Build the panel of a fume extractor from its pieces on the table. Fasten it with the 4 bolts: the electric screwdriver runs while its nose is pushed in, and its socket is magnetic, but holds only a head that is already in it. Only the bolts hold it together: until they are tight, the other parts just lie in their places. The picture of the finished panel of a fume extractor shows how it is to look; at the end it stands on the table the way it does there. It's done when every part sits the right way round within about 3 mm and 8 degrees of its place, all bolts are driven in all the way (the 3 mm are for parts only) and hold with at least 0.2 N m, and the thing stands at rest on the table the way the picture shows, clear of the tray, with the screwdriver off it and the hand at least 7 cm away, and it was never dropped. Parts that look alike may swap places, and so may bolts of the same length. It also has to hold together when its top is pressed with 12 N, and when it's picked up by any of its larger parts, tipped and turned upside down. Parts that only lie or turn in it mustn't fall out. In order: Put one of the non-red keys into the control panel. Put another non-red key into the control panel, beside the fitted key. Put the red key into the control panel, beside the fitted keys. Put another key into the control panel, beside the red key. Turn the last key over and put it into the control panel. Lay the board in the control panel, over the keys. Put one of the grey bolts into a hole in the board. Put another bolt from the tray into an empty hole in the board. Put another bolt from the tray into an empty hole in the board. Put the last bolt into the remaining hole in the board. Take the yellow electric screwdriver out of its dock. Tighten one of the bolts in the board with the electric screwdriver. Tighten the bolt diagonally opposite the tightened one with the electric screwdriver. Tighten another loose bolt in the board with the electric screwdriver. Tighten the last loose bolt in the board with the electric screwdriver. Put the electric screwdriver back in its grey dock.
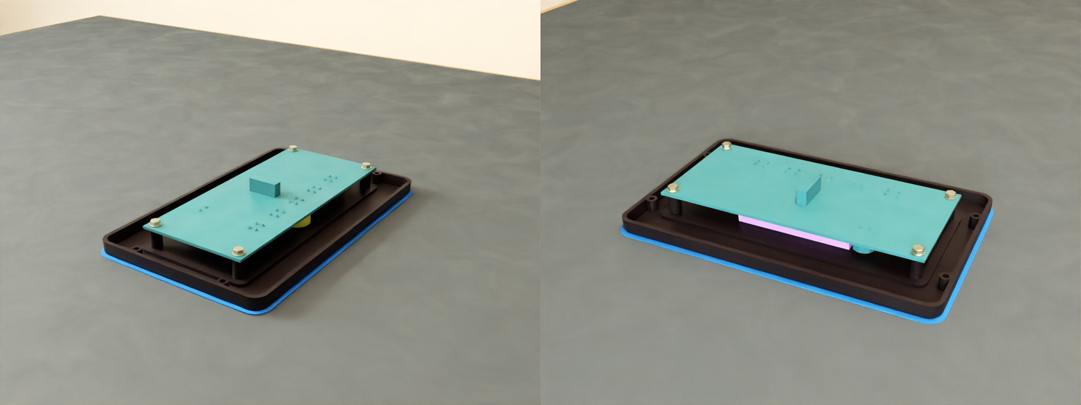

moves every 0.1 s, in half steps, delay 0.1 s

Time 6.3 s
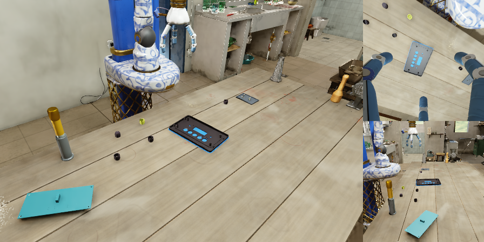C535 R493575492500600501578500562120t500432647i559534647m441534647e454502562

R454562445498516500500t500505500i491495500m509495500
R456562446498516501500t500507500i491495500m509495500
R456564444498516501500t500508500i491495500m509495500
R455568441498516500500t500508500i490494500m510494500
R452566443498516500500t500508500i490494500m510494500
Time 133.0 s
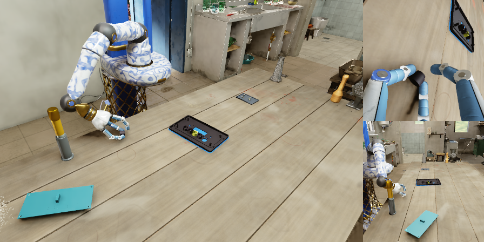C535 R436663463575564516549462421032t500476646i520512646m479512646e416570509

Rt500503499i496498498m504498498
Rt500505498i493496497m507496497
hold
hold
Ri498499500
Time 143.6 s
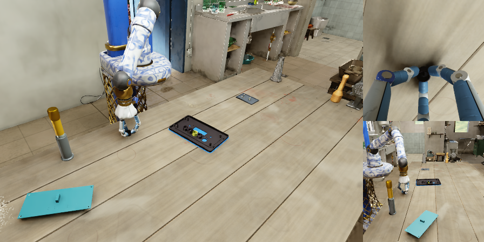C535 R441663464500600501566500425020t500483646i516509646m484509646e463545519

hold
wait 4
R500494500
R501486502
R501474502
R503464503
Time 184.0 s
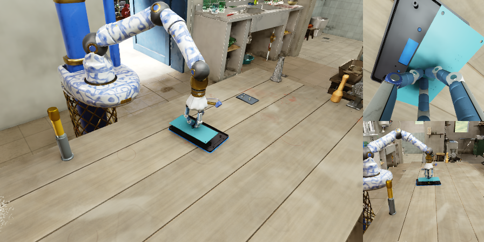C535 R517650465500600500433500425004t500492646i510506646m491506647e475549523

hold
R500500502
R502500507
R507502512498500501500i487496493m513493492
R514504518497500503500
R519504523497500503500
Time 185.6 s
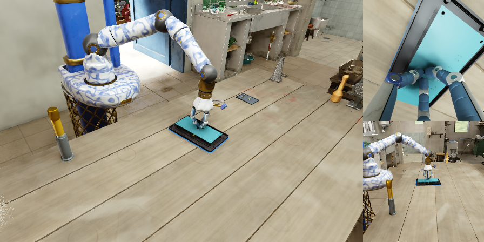C535 R524658474495600498433495426004t500492646i510506646m491506647e478557529

R500506500500500502500
hold
Rt500507496i491495495m509494495
Rm509496496
Rt500505498
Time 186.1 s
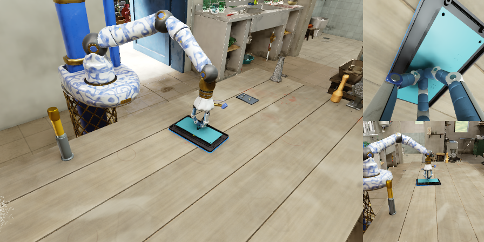C535 R525658475495600497434495425000t500495644i508503644m493503644e479558529

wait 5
Rt500501499i493498497m507497496
Rt500494501i500502500m500501499
Rt500487503i506506502m493506501
R498514500t500485503i508507503m491507502
Rt500486503i510508504m490508503
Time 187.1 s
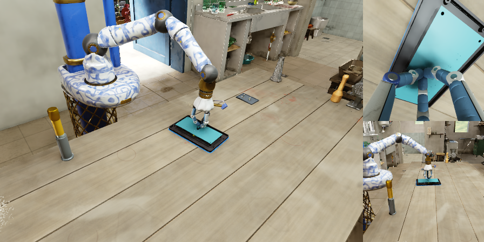C535 R524658474495600497434495426006t500489645i510504644m490504644e479558529

Rt500494501i507506503
Rt500495502i503503501m498501501
Rt500496502
R500498500
R500488500t500495502
R500472502i501500500
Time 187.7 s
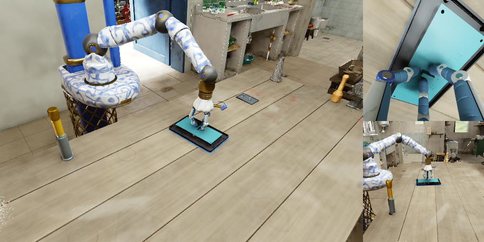C535 R524659474495600497433495426023t500481647i517510647m483510647e479558529

R498456501t500499500i499499500
R498456500t500502500
R502464500t500503499
R502478500
hold
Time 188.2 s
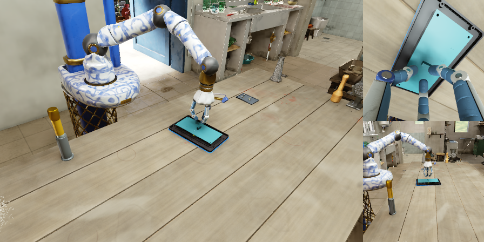C535 R524650475495600497433495426023t500480647i516510647m483510647e477553530

hold
hold
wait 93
Rt500492503i507504502m494504502
Rt500473506i524513505m477513505
Rt500455504i542524503m459524503
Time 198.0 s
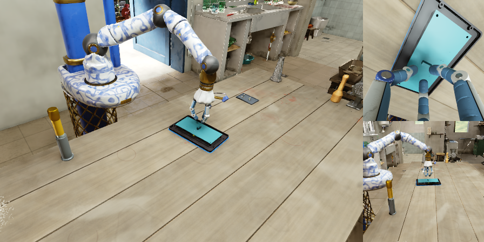C535 R524649475495600497434495425025t500480647i517510647m482510647e476552530

Rt500449498i546526498m454526498
Rt500465495i533519495m466520495
Rt500480495m482510495
Rt500492497
hold
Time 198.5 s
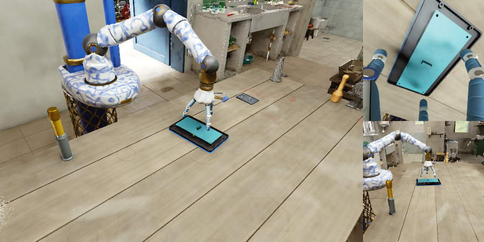C535 R524649475495600497434495425142t500419648i569540648m430540648e476552530

Rt500500499i501501499
hold
hold
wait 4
R501500502500498500500t500504500i497498500m503499500
R506498510500494500500t500510500i492495500m508496500
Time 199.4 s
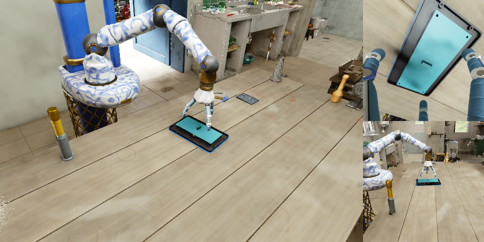C535 R524649475495600497434495425142t500418646i571541647m429541647e476552530

R513496522502486499500t500513500i490494500m510495499
R523496539502476499500t500508500i494497500m506496500
R534496554502466499500t500508502i487493503m512493503
R543496567502456499500t500522502i469482501m530482502
R547496574503450497500t500537498i451472492m548472493
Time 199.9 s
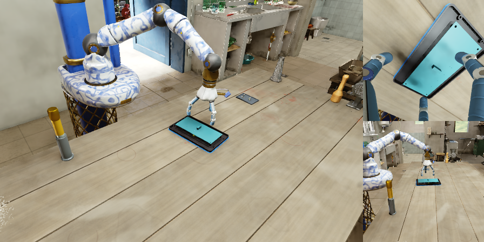C535 R529648482496600498448496415121t500432647i559534647m441534648e476552533

R552498581505446497500t500537494i455474486m545474487e502510525
R552500579505448497500t500487499i519511499m482511498
R548500572503454497500t500468501i540523504m461523503
R539498557503464497500t500467501i542524504m459524503
R529496542502472499500
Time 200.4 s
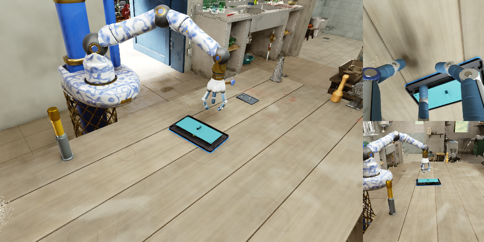C535 R541648501498600499488499401058t500455647i528516646m471517647e476554538

R516498527500482498500
R507498514
Rm499500500
R500500500
hold
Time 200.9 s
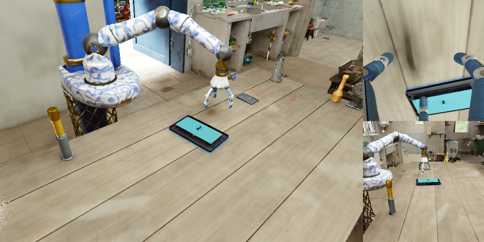C535 R547647509500600500506500400120t500432647i559534647m441534646e477556539

hold
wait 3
B500502500
B500507500
B500514500
B500520500
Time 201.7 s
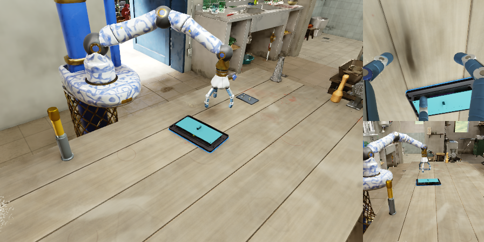C535 R547647510500600500505500400120t500432647i559534647m441534646e478556540

B500526500
B500532500
B500536500
B500540500
B499543500
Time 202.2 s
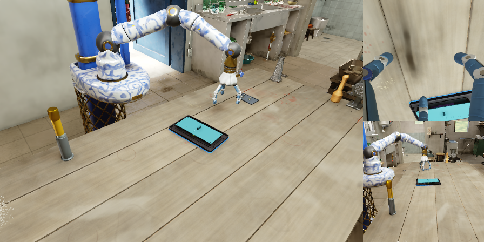C535 R559647520500600500505500400120t500432647i559534647m441534646e489556550

B499546500
B500548500
B500548500
B500547500
B500546500
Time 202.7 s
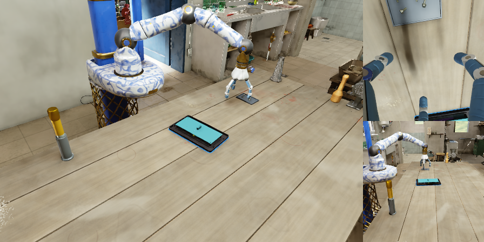C535 R579647538500600500505500400120t500432647i559534647m441534646e507556566

B500544500
B500542500
B499537500
B499533500
B500527500
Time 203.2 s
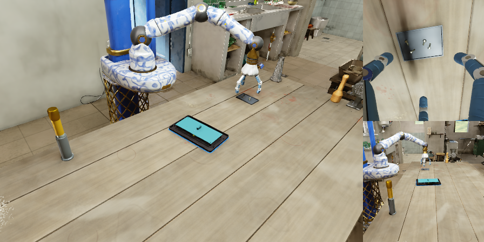C535 R595647553500600500505500400120t500432647i559534647m441534646e524556582

B500522500
B500516500
B500509500
hold
hold
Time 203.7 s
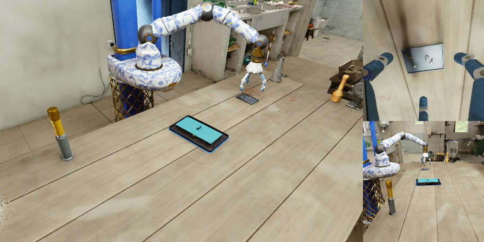C535 R602647559500600500505500400120t500432647i559534647m441534646e532556589

hold
hold
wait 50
Rt500503500i498499500m502499500
R498500500500492500500t500508500i493496500m507496500
R498502501500482500500t500512500i489494500m511494500
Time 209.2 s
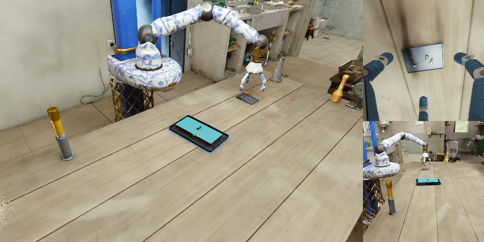C535 R602647559500600500505500400119t500433647i559534647m441534646e532556589

R497504503500468500500i489494500m511494500
R497506503500454500500t500506500i489494500m511494500
R497508503500442500500t500503500i490494500m511494500
R495508505500432500500t500504500i490494497m511494497
R494508507500426500500t500506500i490494493m510494493
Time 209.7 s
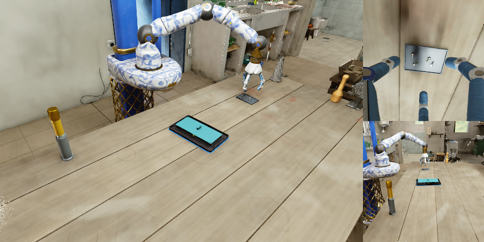C535 R601649559500600500539500408087t500445647i543525646m457525646e532554587

R494508509500426500500t500508500i490494490m510494489
R496508507500428500500t500510497i489493489m511494489e500496494
R495508505500428500500t500512492i490494493m510494493
R495510505500434500500t500512489i491495496m509494497
R495508505502444500500t500512489i492495499m509495499
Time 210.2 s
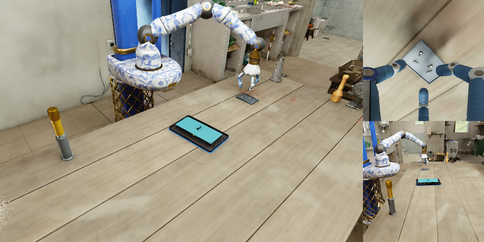C535 R600651561500600500588500453052t500459644i526515634m474515634e531552585

R497504505500460502500t500510493i489494499m511494499
R497502503500474500500t500507497i491495500m505497500
R498502501500486500500t500506499i495497500m504497500
R498500500t500505500i497498500m503498500
Rt500505500
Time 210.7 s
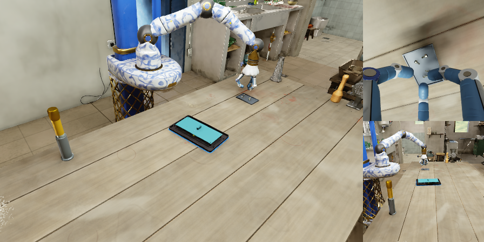C535 R599653562500600500599500486024t500474633i514508633m485509633e531551583

Rt500507500
Rt500506500
Rt500505500
Rt500501499i499499499m502499499
Rt500503497i494497496m506497496
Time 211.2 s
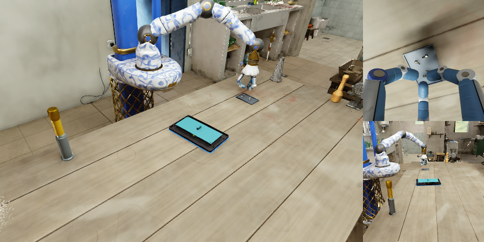C535 R599653562500600500599500486015t500483633i512507633m487507633e531551583

Rt500506496i491495493m509495493
Rt500506497i491495494m508495494
Rt500500502i505503503m495503503
hold
Rt500497503
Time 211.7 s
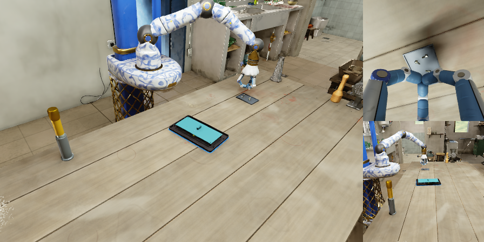C535 R599653562500600500599500486001t500488629i506503628m494503628e531551583

hold
hold
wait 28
R500502500
R499508504
R498518508
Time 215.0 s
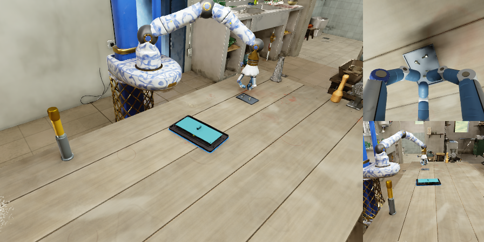C535 R599653562500600500599500486013t500485633i513507632m488507632e531551583

R499530514
R498538518
R498542518
R499540512
R500530506
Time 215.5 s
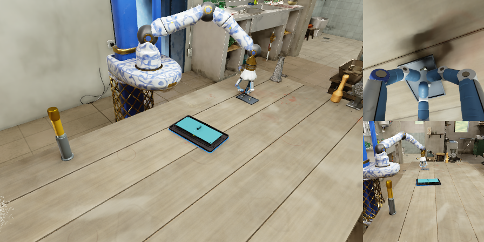C535 R598661566499600500599501486013t500485633i513507632m488507632e532555585

R500520502
R500510500
R502504500
hold
hold
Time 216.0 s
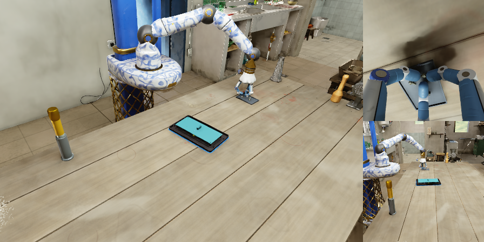C535 R598666567499600500599501486013t500485633i513507632m488507632e533558585

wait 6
R500500500
hold
R500502502
R500504502
R500506500
R500504500
R500504500
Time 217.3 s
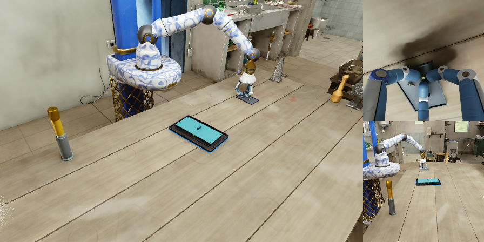C535 R598667567500600500599500486013t500485633i513507632m488507632e534559585

R502504500
R502504500
R500506502
R500500500
R498498500i501501502
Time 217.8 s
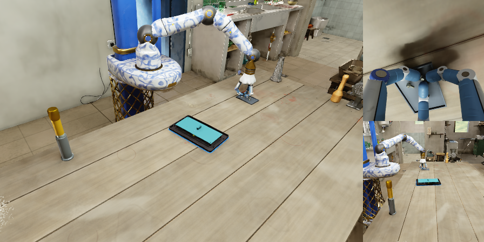C535 R599668567500600500599500486012t500485632i512507631m488507632e534560585

Ri501501502
Ri501501502
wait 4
Ri502500501
Rt500502500i500499501m501500501
R498502500500502500500t500501500i499499500m501500500
Rt500502499i497498499m502499499
R499502498t500502499i497498498m503498498
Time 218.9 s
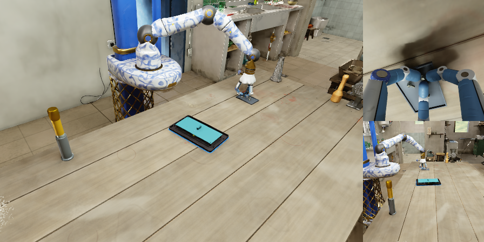C535 R599668567500600500599500486012t500486633i512507633m488507633e534559585

R499502498
hold
R498502500t500501500
hold
R500504500
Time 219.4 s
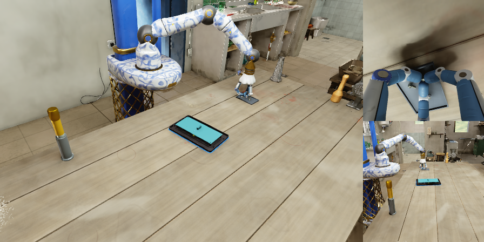C535 R598668567500600500599500485006t500488631i509505631m491506631e534559585

R500504500i499499500
hold
hold
Rm501499500
Ri499500500
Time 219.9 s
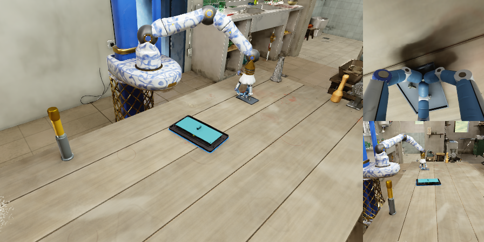C535 R598668567500600500599500485005t500489631i508505631m491506631e534559585

hold
Rt500501500
hold
Rt500502499i498499499m503499498
Rt500503498i495497497m505497496
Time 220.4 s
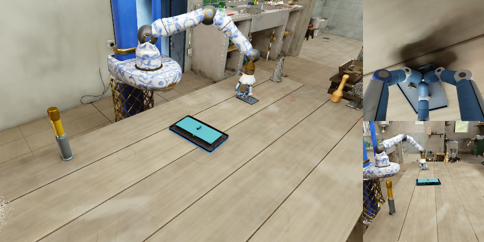C535 R598668567500600500599500485005t500489631i508505631m491505631e534559585

hold
Rt500503498
Rt500503499i495497497m505498498
hold
hold
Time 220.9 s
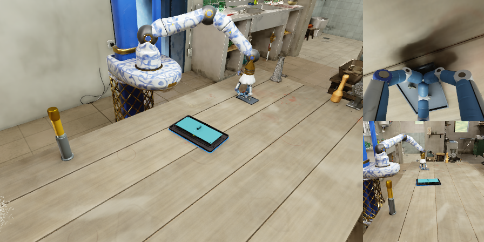C535 R598668567500600500599500485003t500490631i508504630m492505630e534559585

hold
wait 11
R500500500
R500494502
R500484500t500502499m504498497
R499470498
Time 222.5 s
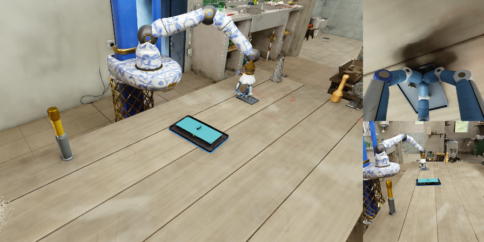C535 R598668567500600500599500485003t500490631i508504631m492505631e534559585

R498460493
R490458483
R479464468
R465474452
R453484434
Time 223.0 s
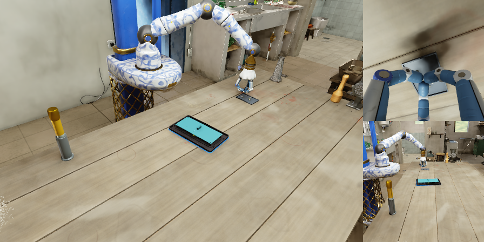C535 R597660565500600500599500485003t500490631i508504631m492505631e531551583

R445494424
R442500421
R440502419e487476462
R439502416
R439502416
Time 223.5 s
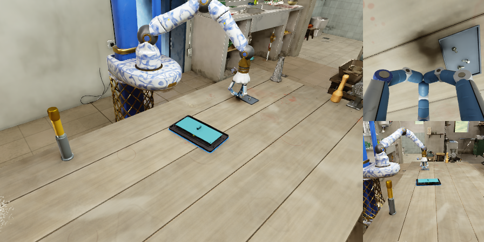C535 R582657544500600501599500485003t500490631i508504631m492505631e526542573

R438502418
R438504420
R436506418
R435508415
R435506415500500502500e484498450
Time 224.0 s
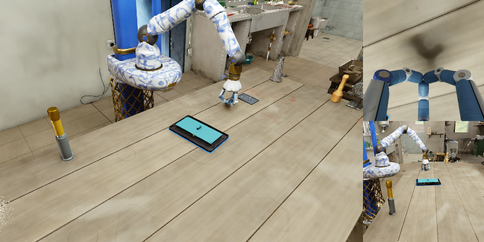C535 R565658522500600501599500485003t500490631i508504631m492505631e522538559

R439504423
R447502433
R461506451
R478512474
R491520487
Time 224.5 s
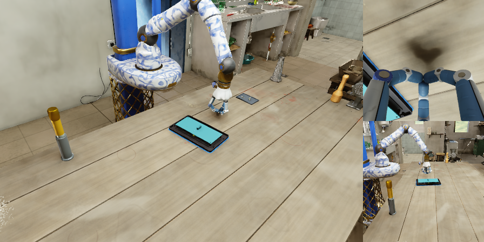C535 R550660503500600501599500485003t500490631i508504631m492505631e517537547

R495530488
R493536488
R496530493
R499522498
R500512498
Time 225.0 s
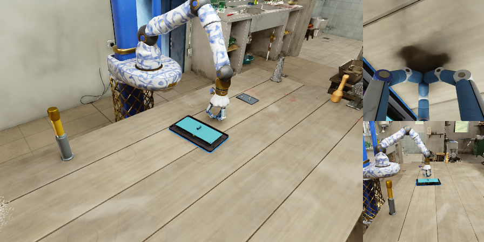C535 R548667500499600501599501485003t500490631i508504631m492505631e518542542

R500506500
Rt500502499m504499498
Rt500501500i497499498m502499499
Rt500501500i499500500m501500500
Rt500499500i501500500m499500500
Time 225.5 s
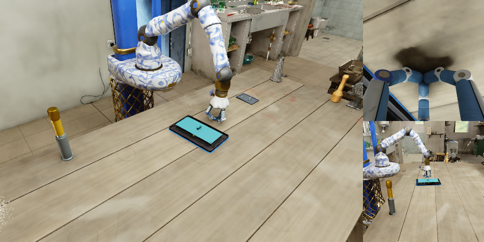C535 R548669500499600500599501485003t500490631i508504631m492505631e519543542

Rt500498500i502501500m498501500
Rt500497500i502501500m498501500
Rt500497500i502501500m498501500
Rm498501500
hold
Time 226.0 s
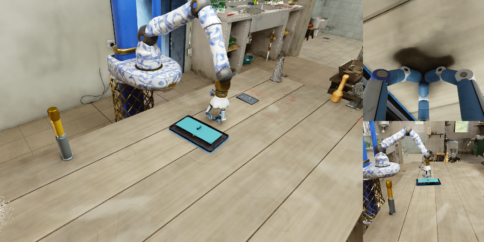C535 R548669500499600500599501485008t500487631i510506631m490506631e519543542

R498498500
R499492498
R500486498498492501500i501501500
R504478501495478505500t500499501i502501501m499501501
R507474504491462510500m498501501
